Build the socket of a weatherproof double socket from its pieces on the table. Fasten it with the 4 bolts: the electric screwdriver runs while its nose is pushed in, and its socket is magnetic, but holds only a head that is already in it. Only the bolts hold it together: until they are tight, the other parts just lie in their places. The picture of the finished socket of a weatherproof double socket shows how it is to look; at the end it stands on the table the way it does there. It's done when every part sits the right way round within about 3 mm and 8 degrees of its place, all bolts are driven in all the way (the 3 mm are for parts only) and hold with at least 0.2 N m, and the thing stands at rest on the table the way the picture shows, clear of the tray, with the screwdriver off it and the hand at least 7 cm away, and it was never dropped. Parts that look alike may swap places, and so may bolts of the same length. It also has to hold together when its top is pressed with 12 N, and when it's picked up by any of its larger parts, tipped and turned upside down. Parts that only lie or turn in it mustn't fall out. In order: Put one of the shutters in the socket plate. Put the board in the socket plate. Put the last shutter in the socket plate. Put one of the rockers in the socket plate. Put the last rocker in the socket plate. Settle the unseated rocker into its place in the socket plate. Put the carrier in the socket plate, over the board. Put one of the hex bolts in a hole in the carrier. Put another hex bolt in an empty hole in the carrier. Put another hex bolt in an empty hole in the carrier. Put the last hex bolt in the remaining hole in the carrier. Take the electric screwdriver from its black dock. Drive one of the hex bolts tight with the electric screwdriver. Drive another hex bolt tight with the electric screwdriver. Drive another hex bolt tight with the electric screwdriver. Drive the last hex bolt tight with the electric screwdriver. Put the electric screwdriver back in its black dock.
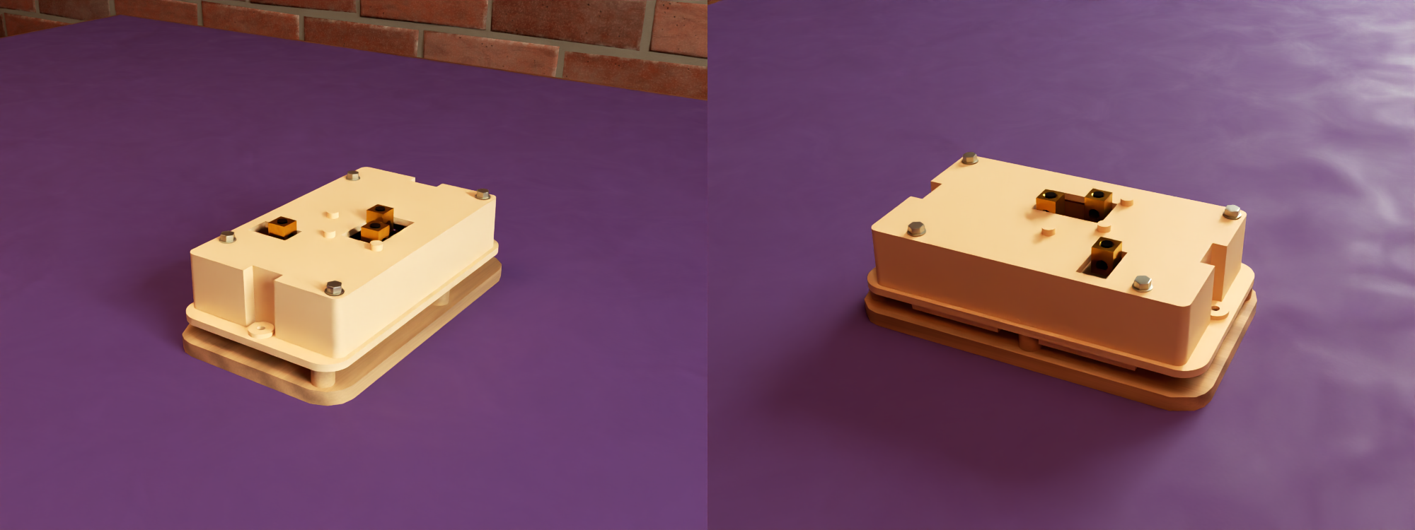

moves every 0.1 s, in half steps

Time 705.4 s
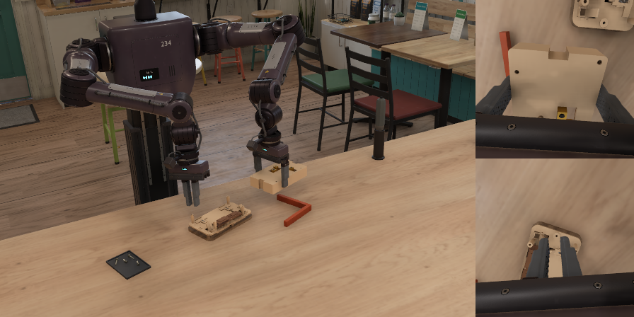C524 R453697618504599484411511544014e379606631 L512697651501600501430500571098e533593712

R453502477498562490500e464506495 L452498479498502499500
R453504477498564490500e468496496 L451498481
R456500476497564489500 L453496482500500500500
R455500478498564487500 L454494480
R452504479498562487500 L452502484
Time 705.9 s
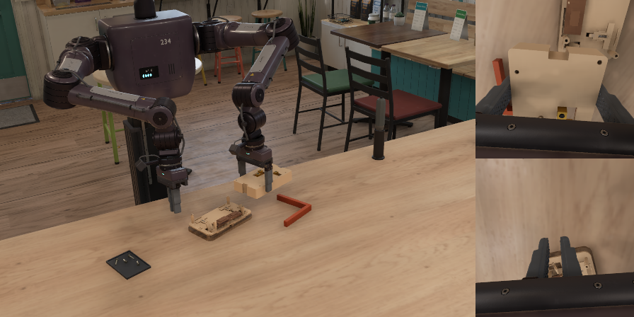C524 R440698611504598480454520587014e368607630 L500697645501600501430500572098e527594704

R451500476498562487500e463508501 L451496481
R453500477498562487500 L453498482
R455500478499564486500 L453496482
R457500479497564485500 L453496482
R455502478496562486500 L453500482
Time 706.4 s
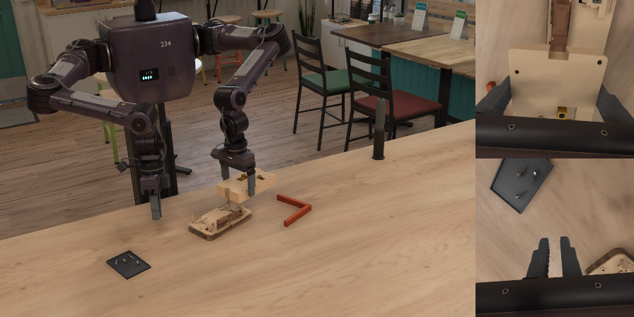C524 R428698604503597475514524596014e356610631 L486697639501600500430500572098e520596696

R455502478497562485500 L453500482
R455502478498562483500e467506507 L454498480
R455502478497562485500 L454498480e460504472
R457500479497560485500 L456498481
R458498477496560482500 L458498482
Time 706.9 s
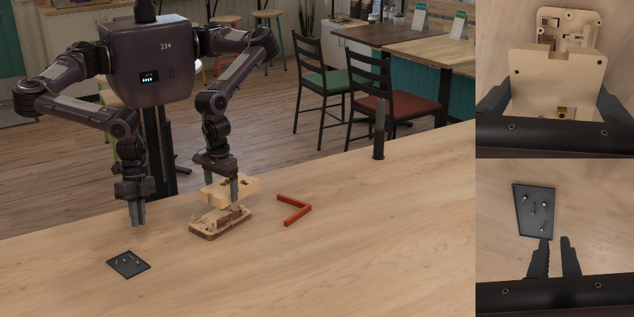C524 R415699597502596472569520570014e345612634 L474698633501600500430500572098e510598689

R458500477496562482500 L462504486
R457502479496562482500 L469510490
R458504480494560481500 L480516494
R460504481494558481500e475504514 L491522500
R466512484497550485500 L499522502
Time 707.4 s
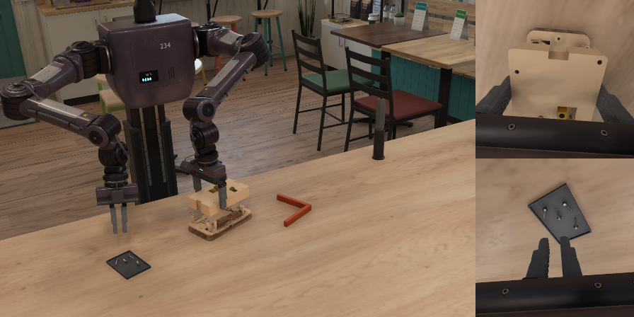C524 R403701590501594467598506519014e336614638 L466702629501600501430500572098e504601685

R474522486498538487500 L501518503
R483526493498522492500 L501512503
R494522499 L501506503
R501514503
hold
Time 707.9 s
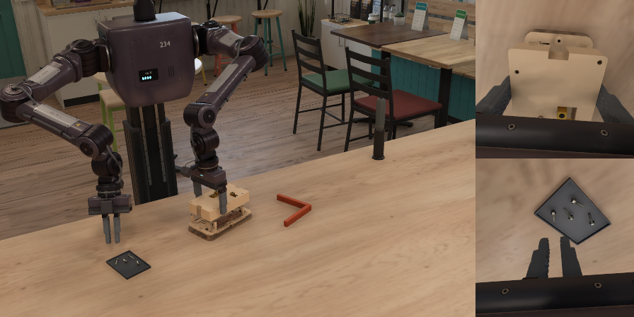C524 R399707588501594466600499500014e334617639 L466706629501600500430500572098e503602684

hold
L501498503
hold
hold
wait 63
L500502504
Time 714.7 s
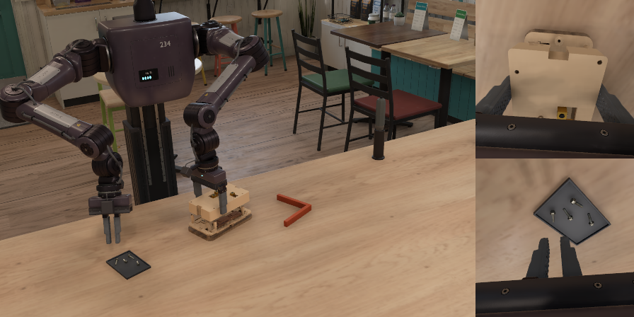C524 R399707588501594466600500500014e334617639 L466706629501600500430500572098e503603684

L499506506
L499510506
L500510504
hold
L503498504
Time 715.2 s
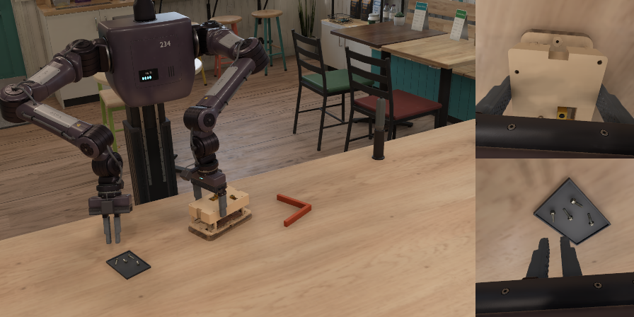C524 R400707588501594466600500500014e334617639 L466708630501600501430500572098e502604684

hold
L501498503
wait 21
L501496503
hold
hold
L501496503
hold
hold
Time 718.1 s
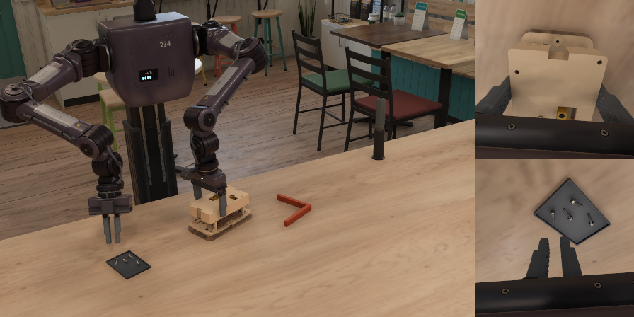C524 R400707588501594466600500500014e334617639 L466708630501600500430500572098e502604684

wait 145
L503498504
L501500503
L501504503
L501506503
L501504503
L500502504
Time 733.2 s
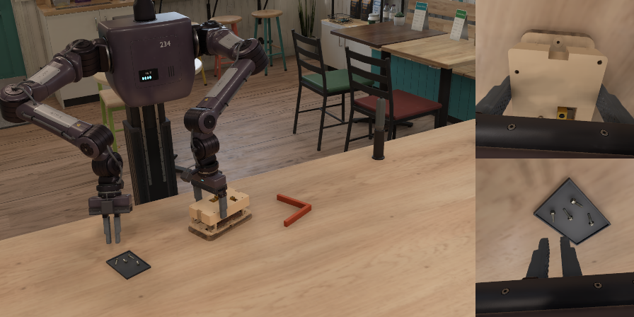C524 R400707588501594466600500500014e334617639 L466709630501600501430500572098e502605684

hold
L498500504
hold
hold
L504498502
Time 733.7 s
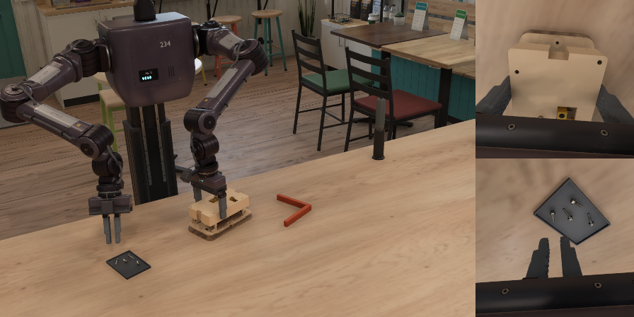C524 R400707588501594466600500501014e334617639 L466710630501600500430500572098e502605684

hold
L503498504
L502498505
hold
hold
L499496502
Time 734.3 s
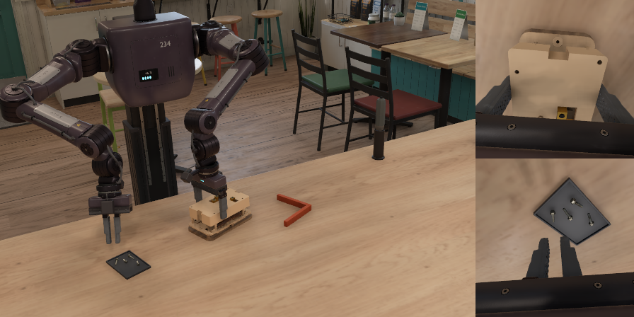C524 R400707588501594466600500500014e334617639 L466710630501600500430500572098e502605684

hold
L499498502
hold
L501498503
L503498504
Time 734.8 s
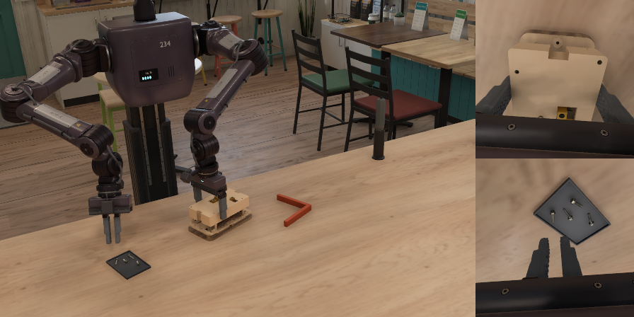C524 R400707588501594466600500500014e334617639 L466710630501600501430500572098e502605684

hold
hold
L500498504
hold
hold
L499498502
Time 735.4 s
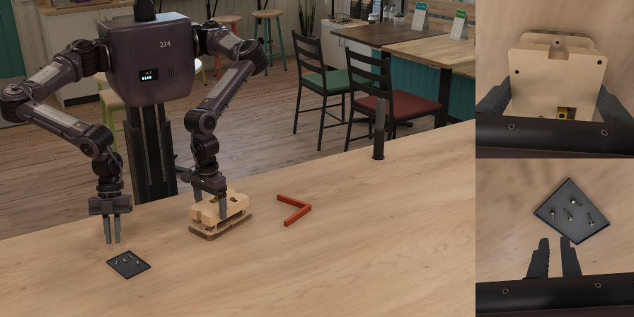C524 R399707588501594466600500500014e334617639 L466710630501600500430500572098e502605684

hold
L502500501
hold
L503498504
hold
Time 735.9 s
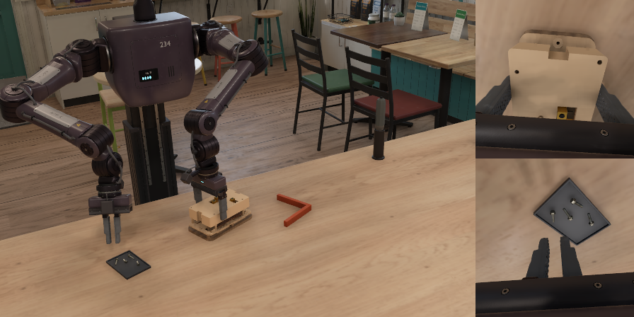C524 R399707588501594466600500500014e334617639 L466711630501600501430500572098e502606684

hold
L502498505
L500500504
L500502504
hold
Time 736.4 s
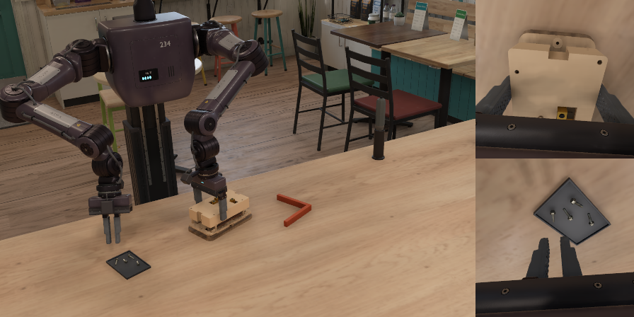C524 R399707588501594466600500500014e334617639 L466711630501600500430500572098e502606684

L501498503
L502498501
hold
L503498504
hold
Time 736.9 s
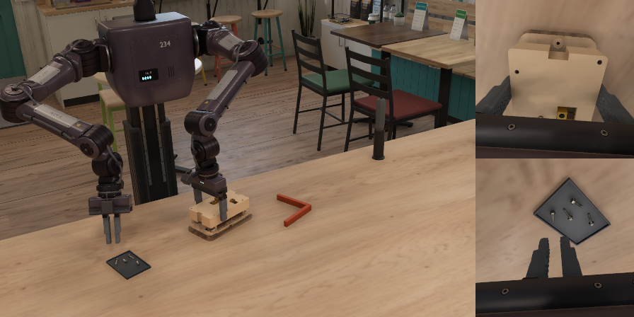C524 R399707588501594466600500501014e334617639 L466712630501600500430500572098e502606684

hold
L502498505
hold
L500498504
L501498503
hold
L501498503
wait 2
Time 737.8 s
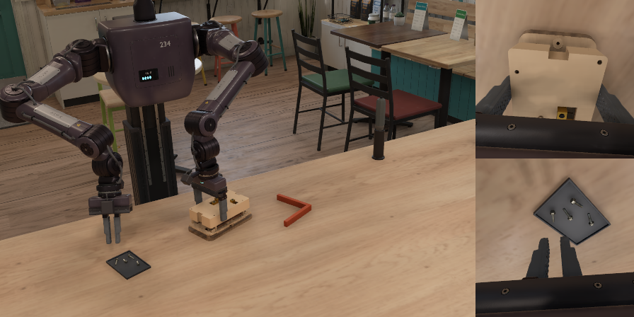C524 R399707588501594466600500501014e334617639 L466712630501600500430500572098e502606684

L503498504
hold
hold
L501498503
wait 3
L501498503
hold
hold
L503500504
hold
hold
L501500503
L501502503
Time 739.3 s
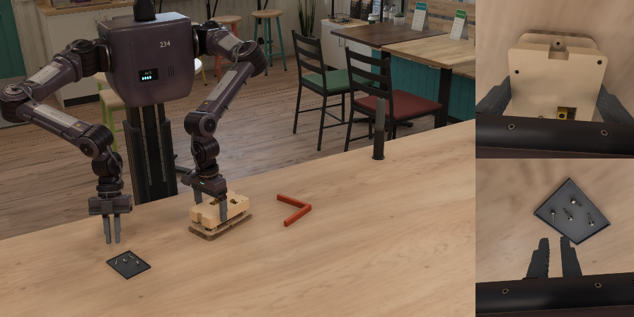C524 R399707588501594466600500500014e334617639 L466712630501600501430500572098e501606684

L501504503
L501506503
L501506503
L501506503
L501506503
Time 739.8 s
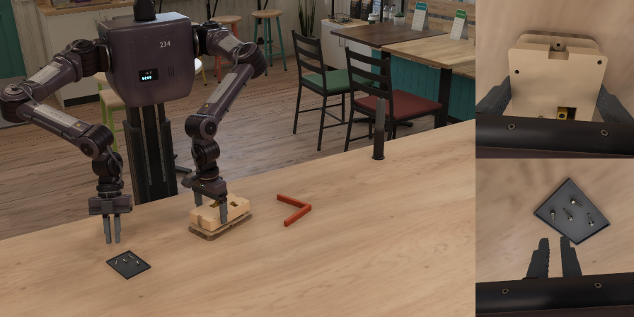C524 R400707588501594466600500501014e334617639 L466714630501600501430500571098e501608684

L501504503
L501504503
L500502504
L500502504
L501502503
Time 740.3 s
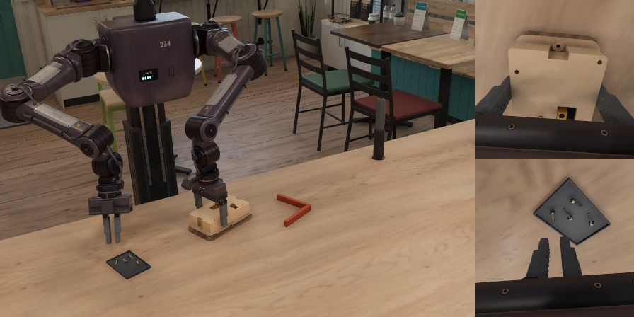C524 R400707588501594466600500501014e334617639 L466716630501600500430500572098e501609684

hold
L503500504
hold
hold
hold
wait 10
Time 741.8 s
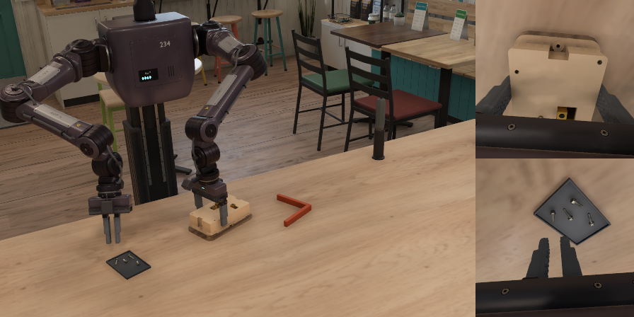C524 R399707588501594466600500500014e334617639 L466716630501600500430500572098e501609684

hold
hold
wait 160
L501502503500500500514
L501502503500500500511
hold
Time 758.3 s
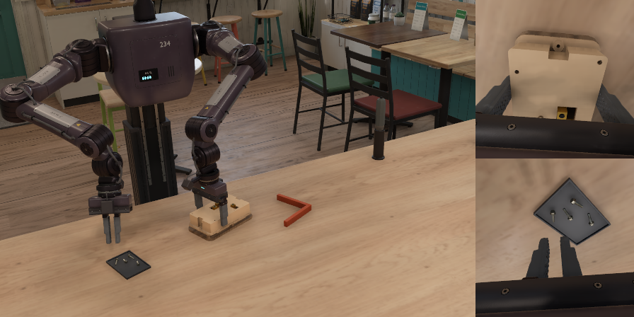C524 R399707588501594466600500501014e334617639 L466716630501600501430500572098e501609684

hold
hold
hold
L500494504
L501482503
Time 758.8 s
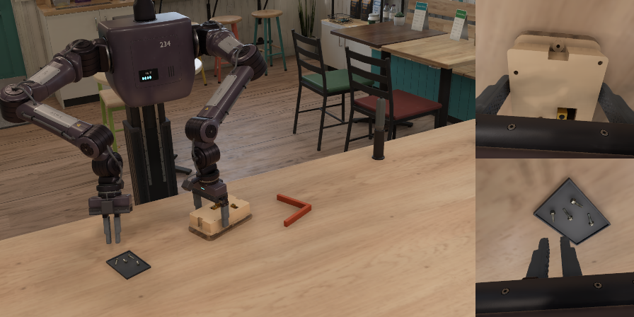C524 R400707588501594466600500501014e334617639 L466716630501600501430500572109e501609684

L502470501
L501458503
L500454504
L501460503
L501476503
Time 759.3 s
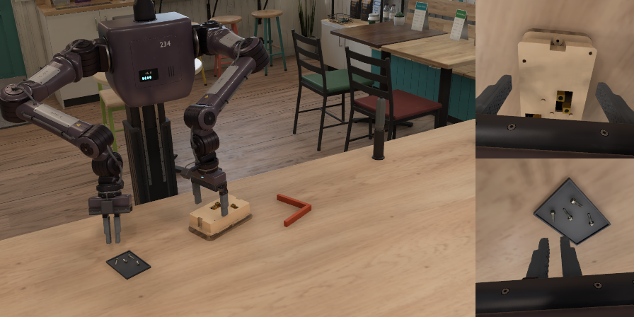C524 R399707588501594466600500500014e334617639 L466706630501600500430500571109e503603685

L501488503
hold
hold
hold
hold
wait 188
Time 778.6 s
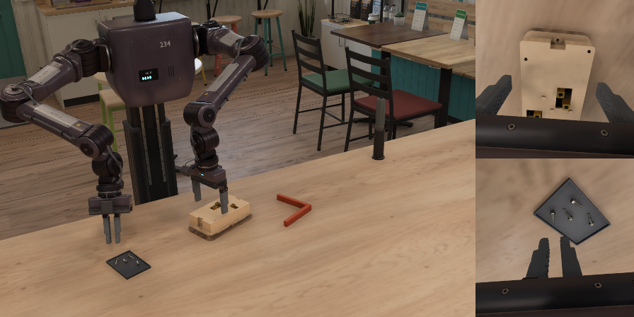C524 R399707588501594466600500500014e334617639 L466705630501600501430500572109e503602685

L503486504
R501500503 L504468505
R500502504500502500500 L527462517
R500504504 L557468537
R503506504500504500500 L578476549
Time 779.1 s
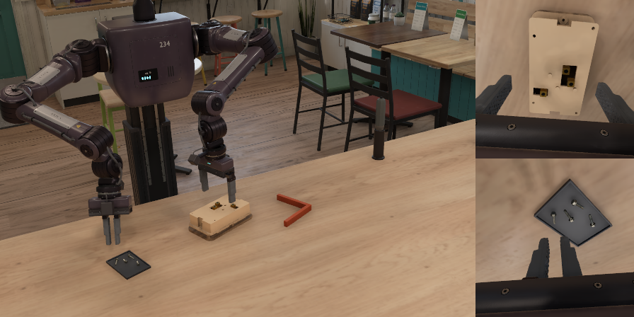C524 R399708588500594466600499499014e334617639 L474698635501600500430500572109e510598689

R503508504 L584484554
R501510503499504502500 L586488555
R499512502 L584488554500500500500
R501512503 L584488551
R500510504 L584488554
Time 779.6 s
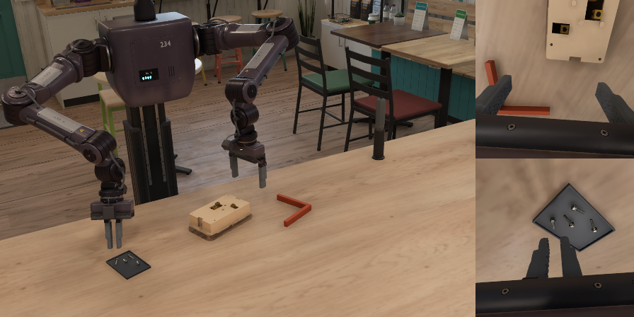C524 R400711588499594466600500497014e336619639 L498694649501600500430501572109e528594706

R501510503 L586486555
R499510502 L586486555
R499508502 L586488555
R499508502 L585488552
R501506503 L585486552
